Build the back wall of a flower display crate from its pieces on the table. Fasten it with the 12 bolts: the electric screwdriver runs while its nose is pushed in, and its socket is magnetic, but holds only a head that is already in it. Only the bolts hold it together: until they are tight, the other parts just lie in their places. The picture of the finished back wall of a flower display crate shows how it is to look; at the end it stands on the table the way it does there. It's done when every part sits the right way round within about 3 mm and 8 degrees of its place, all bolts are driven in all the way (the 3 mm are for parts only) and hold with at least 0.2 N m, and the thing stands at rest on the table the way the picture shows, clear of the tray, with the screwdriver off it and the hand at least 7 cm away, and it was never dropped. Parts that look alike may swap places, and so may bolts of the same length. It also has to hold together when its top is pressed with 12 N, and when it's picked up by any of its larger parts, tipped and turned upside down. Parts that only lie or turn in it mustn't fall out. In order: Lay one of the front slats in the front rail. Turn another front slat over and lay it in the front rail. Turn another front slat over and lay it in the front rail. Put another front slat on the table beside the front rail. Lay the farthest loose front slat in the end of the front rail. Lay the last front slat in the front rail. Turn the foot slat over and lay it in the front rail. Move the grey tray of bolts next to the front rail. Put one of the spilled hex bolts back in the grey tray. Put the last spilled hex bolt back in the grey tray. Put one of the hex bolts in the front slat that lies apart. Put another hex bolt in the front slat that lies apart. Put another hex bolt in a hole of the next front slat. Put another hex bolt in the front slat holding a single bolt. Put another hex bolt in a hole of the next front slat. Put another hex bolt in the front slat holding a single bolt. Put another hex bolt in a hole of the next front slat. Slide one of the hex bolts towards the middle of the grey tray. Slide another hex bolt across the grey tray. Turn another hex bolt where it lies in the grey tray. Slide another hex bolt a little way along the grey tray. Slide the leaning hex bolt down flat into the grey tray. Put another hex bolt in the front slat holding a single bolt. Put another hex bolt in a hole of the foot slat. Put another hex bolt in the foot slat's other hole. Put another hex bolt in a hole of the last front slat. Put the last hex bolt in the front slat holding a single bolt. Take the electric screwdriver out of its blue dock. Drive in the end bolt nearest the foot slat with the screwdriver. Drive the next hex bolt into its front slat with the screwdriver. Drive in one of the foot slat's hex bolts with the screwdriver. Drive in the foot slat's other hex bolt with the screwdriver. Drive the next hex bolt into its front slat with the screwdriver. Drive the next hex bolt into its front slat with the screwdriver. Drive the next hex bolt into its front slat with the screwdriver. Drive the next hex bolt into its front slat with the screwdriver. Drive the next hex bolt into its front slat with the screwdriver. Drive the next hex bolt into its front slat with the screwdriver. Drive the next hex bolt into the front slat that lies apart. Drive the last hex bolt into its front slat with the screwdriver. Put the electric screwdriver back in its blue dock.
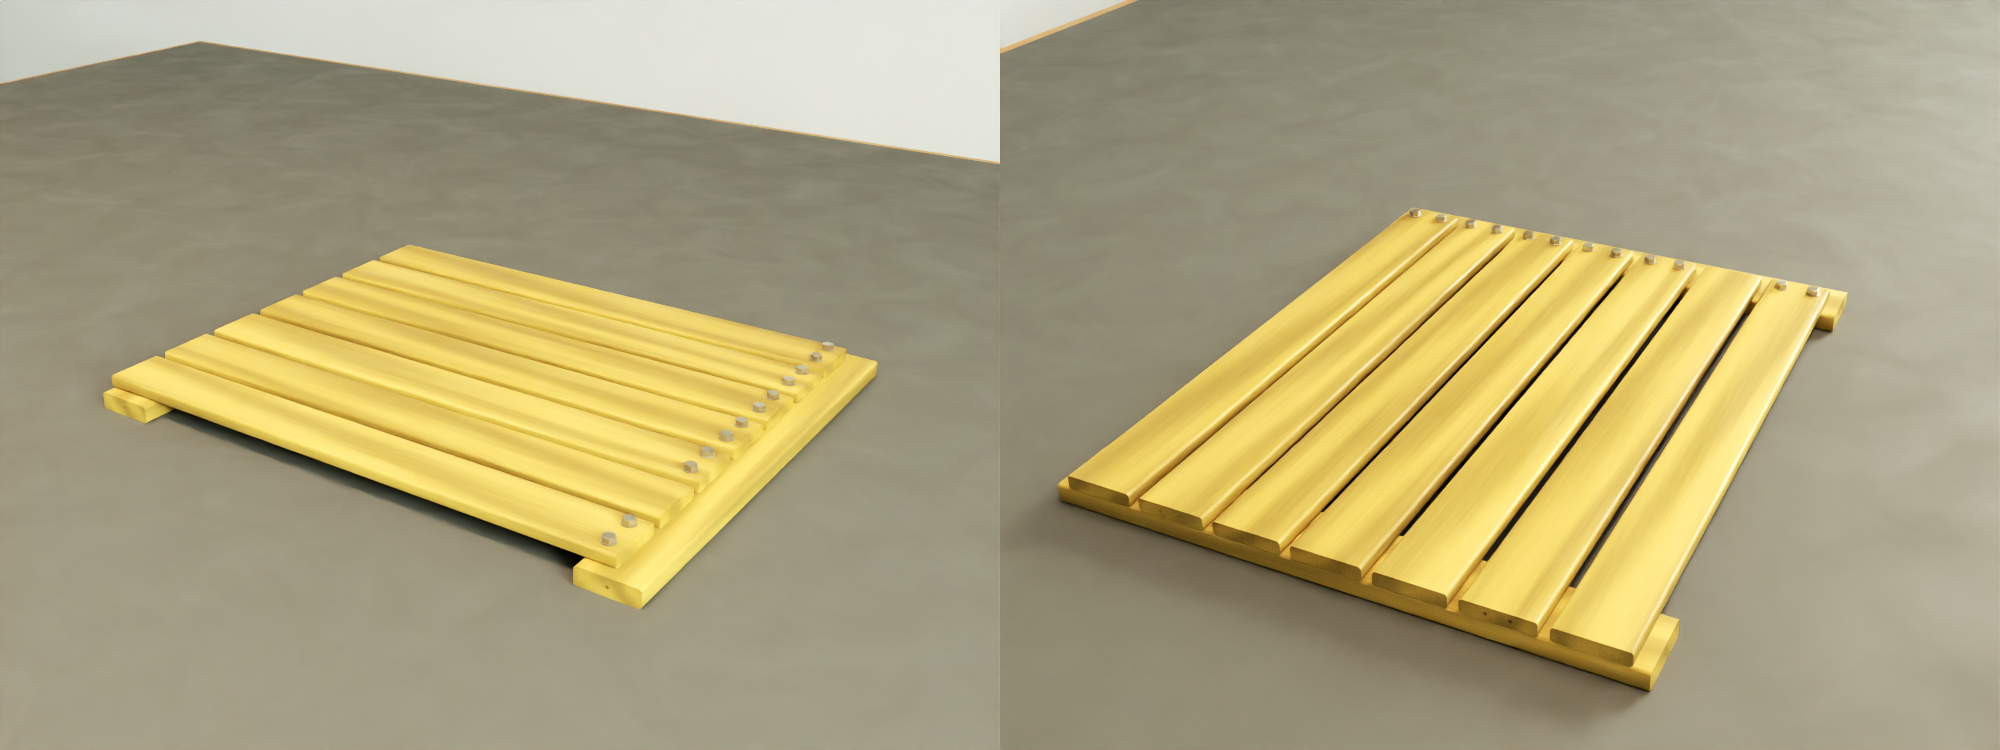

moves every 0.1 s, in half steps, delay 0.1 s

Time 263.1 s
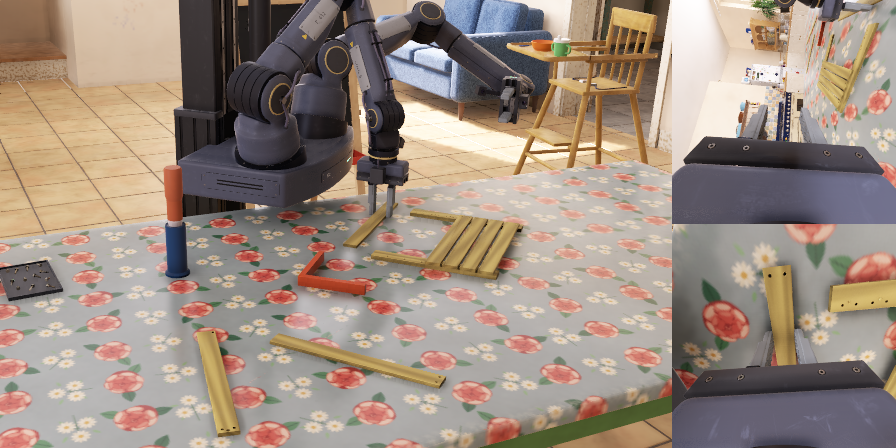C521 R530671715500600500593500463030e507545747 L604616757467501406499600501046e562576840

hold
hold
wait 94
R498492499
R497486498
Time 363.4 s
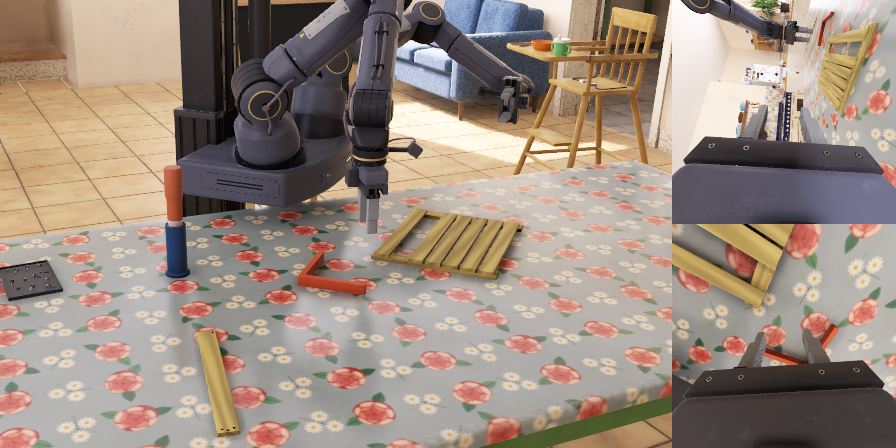C521 R517649636500600501515500401052e526542698 L604616757467501406499600501046e562576840

R431496418500544500500
R428500415500544500500
R429502414497544500500e498532412
R431500412497544500500
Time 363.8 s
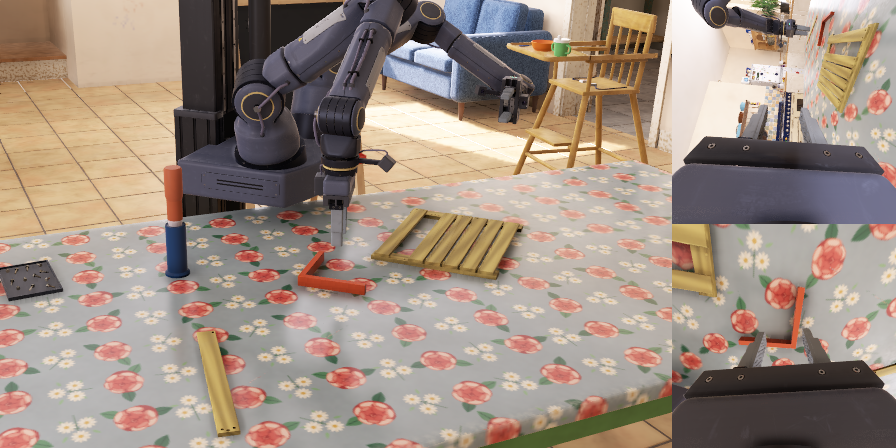C521 R503649618500600501484501401052e526545680 L604616757467501406499600501046e562576840

R431500412500546500500
R431502418500544500500
R434506422500542500500e479542420
R432510420498544499500
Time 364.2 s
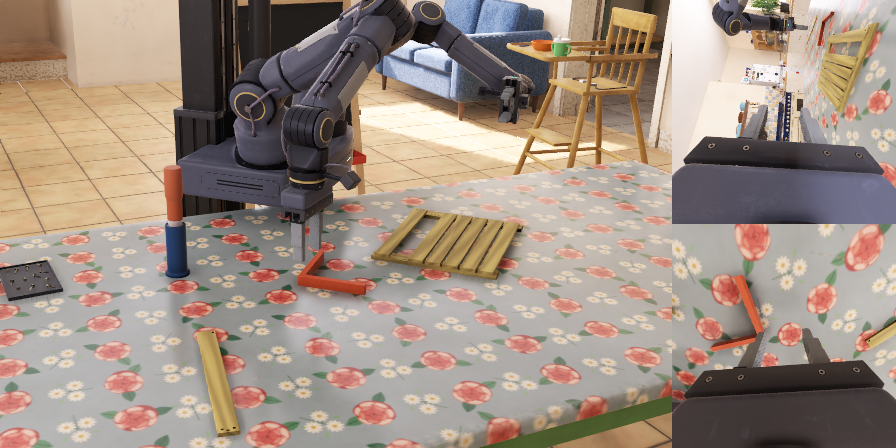C521 R488649600500600500452500412052e523552661 L604616757467501406499600501046e562576840

R429514421497542500500
R429516418497544500500
R434518422500542500500e460554423
R430520419500544500500
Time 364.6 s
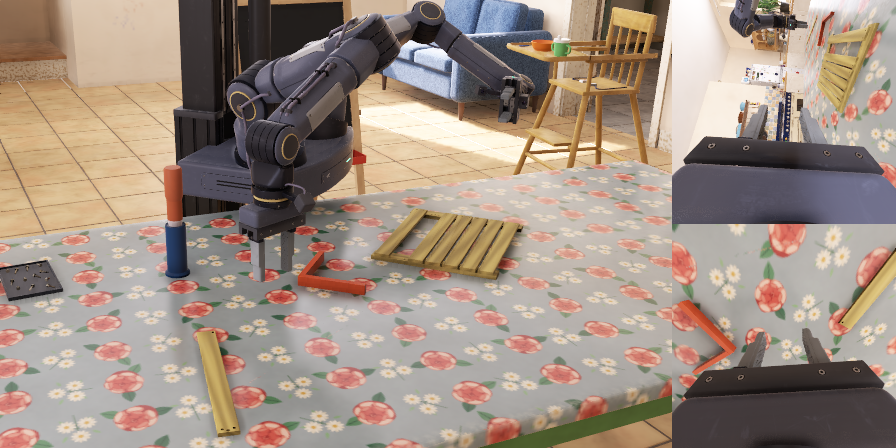C521 R474653583500600500427500431052e516561644 L604616757467501406499600501046e562576840

R429520421498544499500
R432520423497542500500
R436524428497540500500e439558445
R449528441498534499500
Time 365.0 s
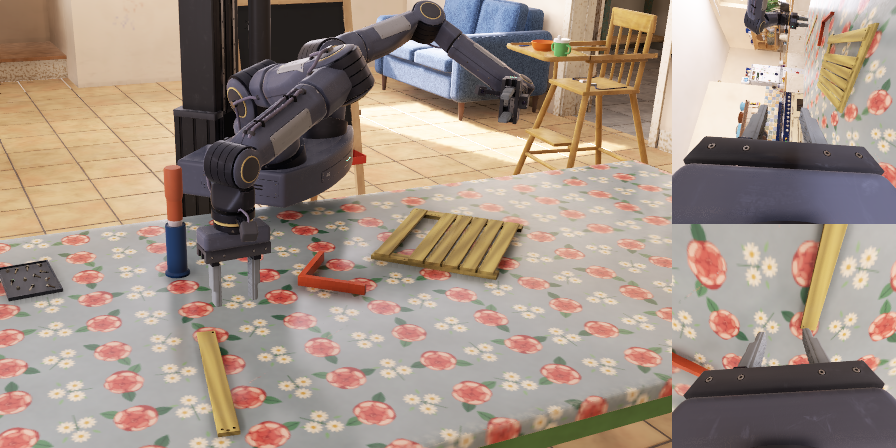C521 R460657566500600500410500457052e504573629 L604616757467501406500600501046e562576840

R458530452498528499500
R474528468498518499500
R484526481499510502500
R494518491
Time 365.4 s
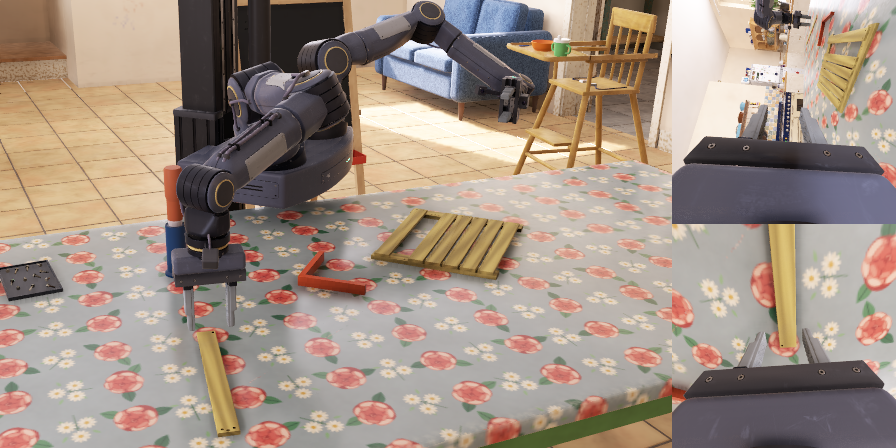C521 R452664557500600500403500474052e493583621 L604616757467501406500600501046e562576840

R498512499
R499506502498500499500
hold
R499498502
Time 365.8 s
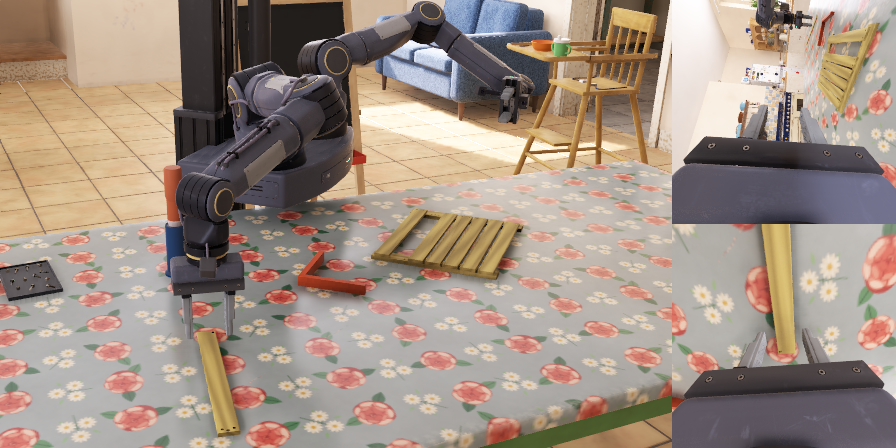C521 R452666556500600499403499475052e492585620 L604616757467501406499600501046e562577840

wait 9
R499498502500500500490
R499502502
R498508503
R496514502
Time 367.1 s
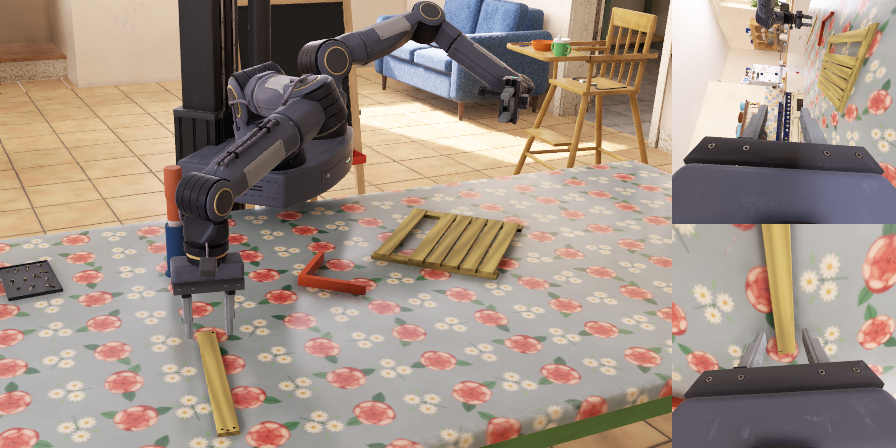C521 R452666556500600499403499475047e492585620 L604616757467501406499600501046e562577840

R494518501
R496518499
R497516500500500500500
R499512502
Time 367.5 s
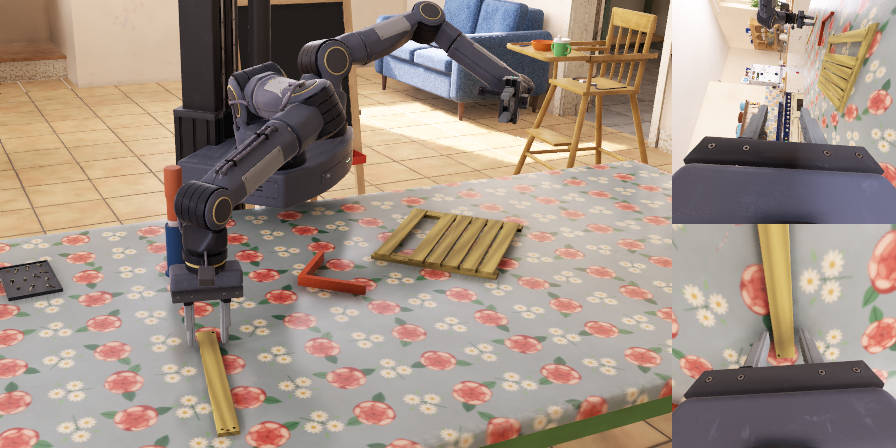C521 R451670557500600500403499475042e492587620 L604616757467501406499600501046e562577840

R499508502
hold
hold
hold
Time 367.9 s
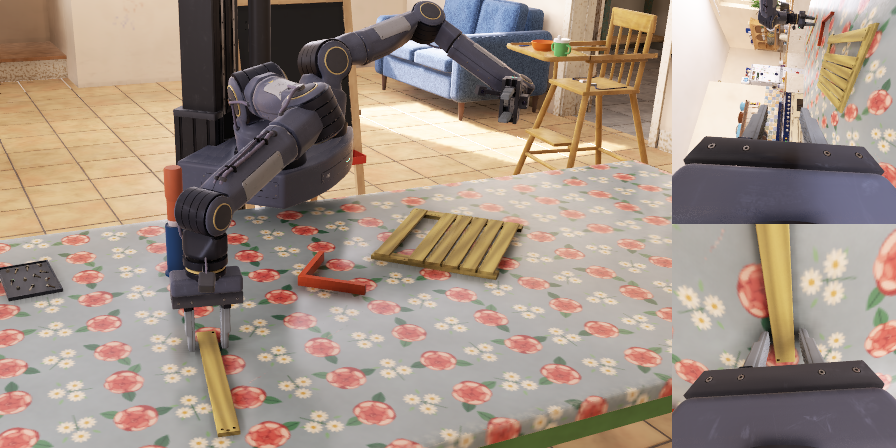C521 R451672556500600500403499475042e491588619 L604616757467501406499600501046e562577840

hold
hold
hold
hold
R500496503
R501496506
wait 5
R500498500500500500479
hold
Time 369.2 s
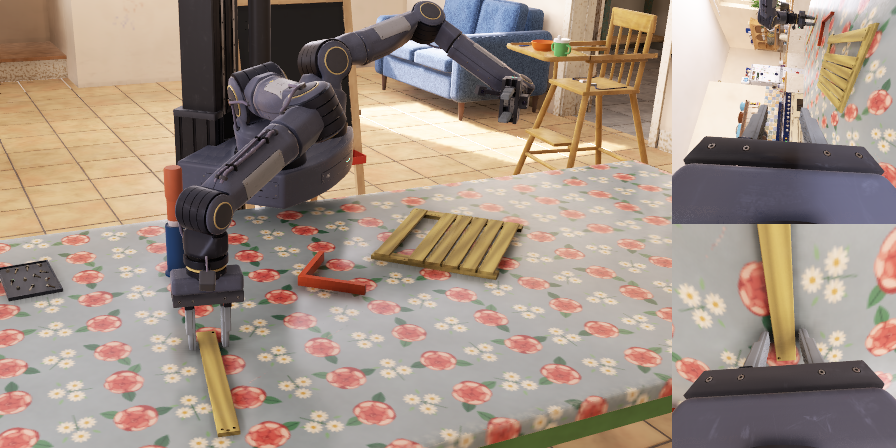C521 R452672557500600500403499475042e492588620 L604616757467501406499600501046e562577840

hold
hold
hold
hold
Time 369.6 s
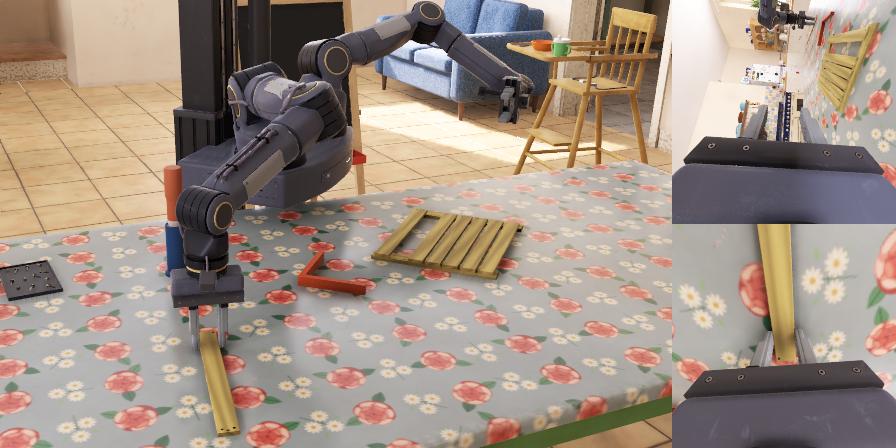C521 R452672557499600500403499475031e492588620 L604616757467501406499600501046e562577840

hold
R499492502e503504500
R497482500
R497466500
R498450499
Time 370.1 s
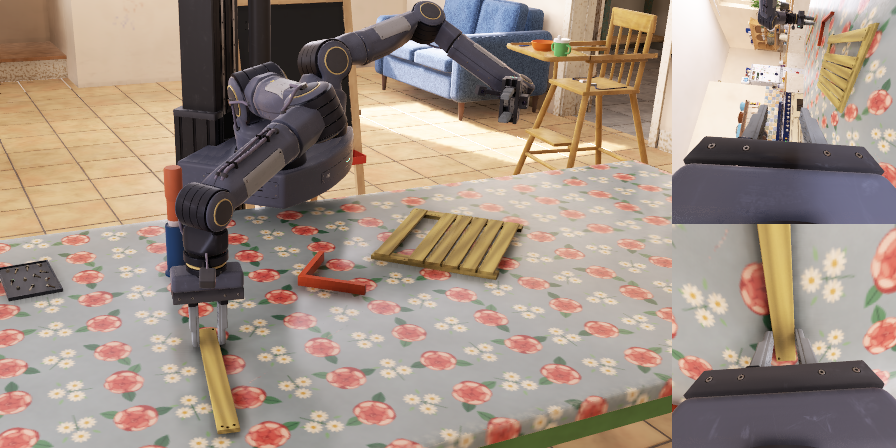C521 R451669557499600500403499475031e492588620 L604616757467501406499600501046e562577840

R500450500
R499462502
R497476500
hold
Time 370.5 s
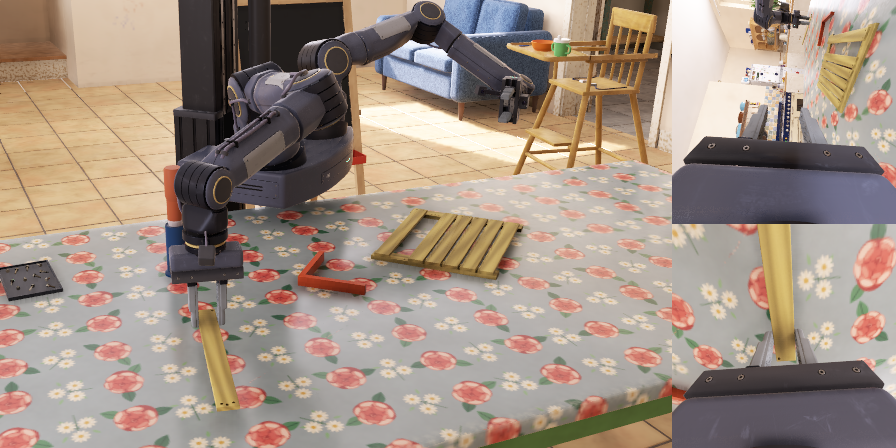C521 R452661557499600500403499475031e492582621 L604616757467501406499600501046e562577840

hold
R499498502
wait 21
B497502493
B490507479
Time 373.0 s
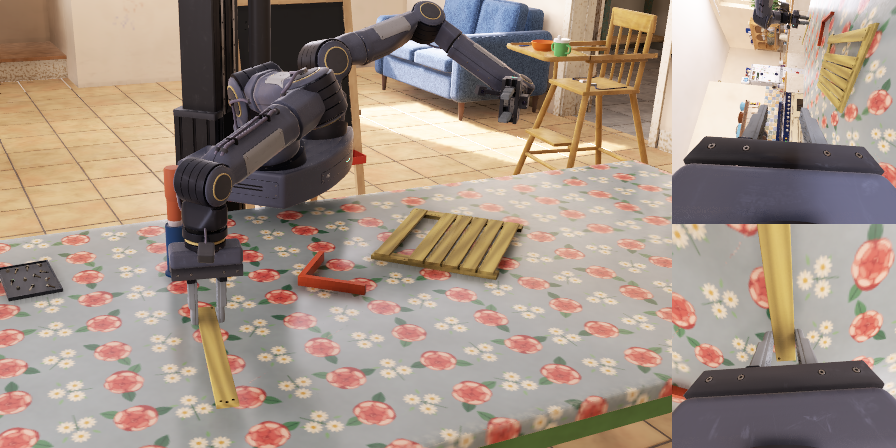C521 R452660557499600500403499475031e492582621 L604616757467501406499600501046e562577840

B482513462
B476518448
B472521437
B470523431
